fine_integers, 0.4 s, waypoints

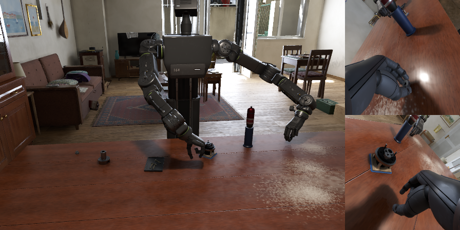R 590 -25 49, 0 0 -100, -11 99 0, 15, tips 12 20 104, 13 59 105, 5 37 62, -8 34 55, -18 33 50. L 416 486 25, 1 -2 -100, -51 86 -2, 12, tips 13 -26 104, 20 -51 105, 5 -51 106, -8 -35 49, -18 -35 44. Base. Camera 1563 -198 582, -94 7 -33, 8 100 -1
59011,-2539,4874,1776,-31337,27,1498,1232,2039,10447,1284,5887,10526,539,3707,6218,-820,3395,5524,-1813,3309,4963,41599,48606,2496,-8245,30244,-346,1211,1304,-2608,10418,2009,-5091,10503,507,-5068,10565,-848,-3503,4898,-1806,-3461,4409,0,0,0

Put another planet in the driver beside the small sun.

59148,-2048,6527,-4904,-31038,22,1505,1245,2036,10449,1282,5874,10523,537,3708,6228,-824,3330,5445,-1804,3360,4879,42478,44351,8722,-10011,26848,-5032,0,1364,-3208,10262,1900,-4793,10428,493,-4738,10429,-857,-3441,4959,-1768,-3381,4468,-5,-15,-2
